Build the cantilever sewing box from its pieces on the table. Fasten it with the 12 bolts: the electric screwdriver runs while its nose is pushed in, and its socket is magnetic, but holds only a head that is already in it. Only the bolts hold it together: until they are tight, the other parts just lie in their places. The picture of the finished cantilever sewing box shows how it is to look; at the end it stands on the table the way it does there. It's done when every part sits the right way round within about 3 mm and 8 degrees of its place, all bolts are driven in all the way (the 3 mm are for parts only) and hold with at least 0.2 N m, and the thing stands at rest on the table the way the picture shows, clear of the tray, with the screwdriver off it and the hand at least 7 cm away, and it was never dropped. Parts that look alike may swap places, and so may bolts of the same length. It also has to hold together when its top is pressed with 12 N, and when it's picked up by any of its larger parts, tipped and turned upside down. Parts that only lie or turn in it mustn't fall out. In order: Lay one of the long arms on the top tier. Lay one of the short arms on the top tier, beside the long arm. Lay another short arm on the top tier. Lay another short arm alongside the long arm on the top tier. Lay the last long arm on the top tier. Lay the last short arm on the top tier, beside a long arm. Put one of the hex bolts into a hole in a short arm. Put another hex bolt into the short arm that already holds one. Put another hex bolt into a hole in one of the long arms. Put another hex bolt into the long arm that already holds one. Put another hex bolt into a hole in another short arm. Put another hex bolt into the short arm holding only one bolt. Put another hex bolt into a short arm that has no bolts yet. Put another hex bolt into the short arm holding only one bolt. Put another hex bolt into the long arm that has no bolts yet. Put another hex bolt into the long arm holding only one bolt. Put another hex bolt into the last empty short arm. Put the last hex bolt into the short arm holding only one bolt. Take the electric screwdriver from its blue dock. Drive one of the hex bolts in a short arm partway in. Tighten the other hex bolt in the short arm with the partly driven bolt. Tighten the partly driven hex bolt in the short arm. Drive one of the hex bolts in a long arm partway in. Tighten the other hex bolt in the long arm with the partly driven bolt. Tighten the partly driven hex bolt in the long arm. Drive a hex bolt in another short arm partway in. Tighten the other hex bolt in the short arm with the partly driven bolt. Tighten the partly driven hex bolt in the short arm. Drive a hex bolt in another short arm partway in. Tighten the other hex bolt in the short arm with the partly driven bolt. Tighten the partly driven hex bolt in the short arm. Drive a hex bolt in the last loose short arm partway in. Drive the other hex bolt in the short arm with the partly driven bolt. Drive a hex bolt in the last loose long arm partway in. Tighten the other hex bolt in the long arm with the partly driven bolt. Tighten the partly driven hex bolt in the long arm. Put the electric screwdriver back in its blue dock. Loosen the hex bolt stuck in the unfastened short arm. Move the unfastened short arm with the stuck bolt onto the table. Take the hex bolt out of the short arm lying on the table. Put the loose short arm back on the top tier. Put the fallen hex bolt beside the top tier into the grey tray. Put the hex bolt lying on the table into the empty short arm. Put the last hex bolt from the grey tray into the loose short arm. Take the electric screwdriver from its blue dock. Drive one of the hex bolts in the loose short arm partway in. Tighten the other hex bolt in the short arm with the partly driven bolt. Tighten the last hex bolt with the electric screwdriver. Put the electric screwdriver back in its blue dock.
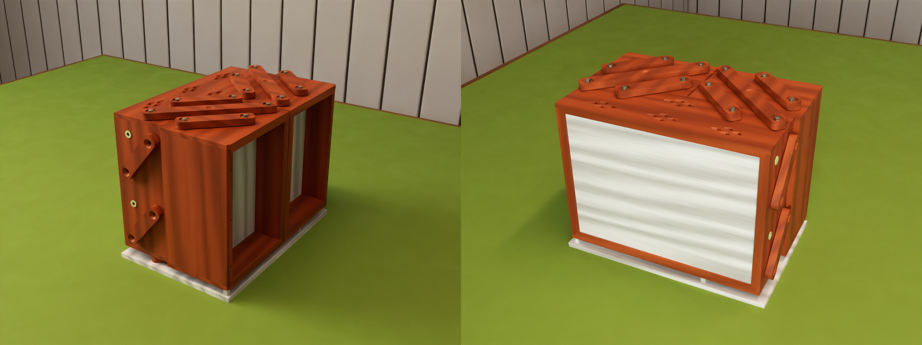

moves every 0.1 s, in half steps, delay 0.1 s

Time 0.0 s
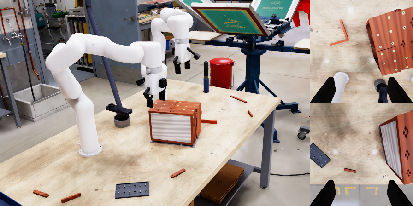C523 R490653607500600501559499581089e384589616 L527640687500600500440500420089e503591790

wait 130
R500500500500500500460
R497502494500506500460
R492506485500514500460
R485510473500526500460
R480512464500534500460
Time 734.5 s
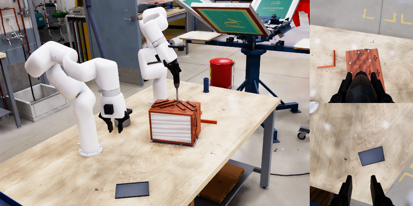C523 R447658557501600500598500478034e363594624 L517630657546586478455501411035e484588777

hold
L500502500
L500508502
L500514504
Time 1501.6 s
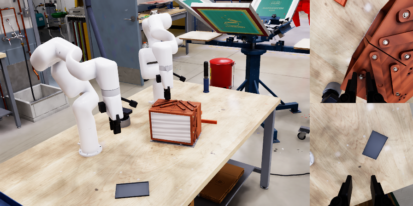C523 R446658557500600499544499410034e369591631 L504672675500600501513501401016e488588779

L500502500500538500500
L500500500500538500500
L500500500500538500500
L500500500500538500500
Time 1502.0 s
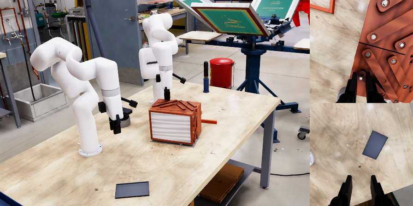C523 R446658557500600499544499410034e369591631 L504672675500600501485501401016e489588779

L502502500500538500500
L500502500500538500500
L500502500500538500500
L500500500500538500500
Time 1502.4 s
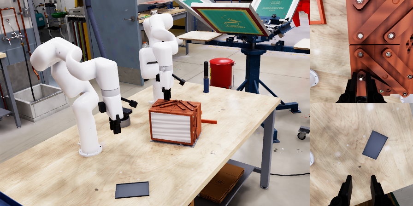C523 R446658557500600499544499410034e369591631 L504672675500600501459501409016e490588779

L500500500500538500500
L500500500500538500500
L500500500500538500500
L500502500500534500500
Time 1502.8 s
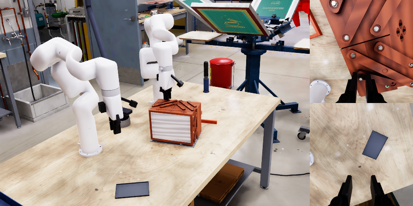C523 R446658557500600499544499410034e369591631 L504672675500600500436500424016e492588779

L500502500500526500500
L502500502500516500500
L500500500
hold
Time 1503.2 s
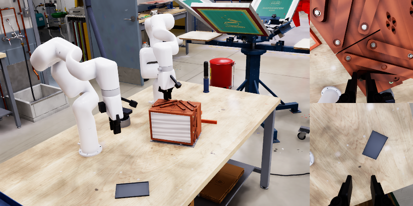C523 R446658557500600499544499410034e369591631 L504673676500600500422500437016e492588779

hold
hold
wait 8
L500502502
hold
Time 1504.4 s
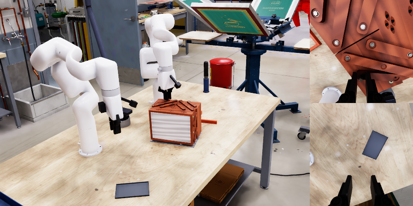C523 R446658557500600499544499410034e369591631 L504673675500600500422500438016e492588779

hold
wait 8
L500500500500502500484
hold
L502500500500500500500
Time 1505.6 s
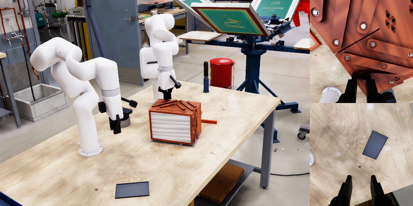C523 R446658557500600499544499410034e369591631 L504673676500600500422500438016e492588779

hold
hold
hold
hold
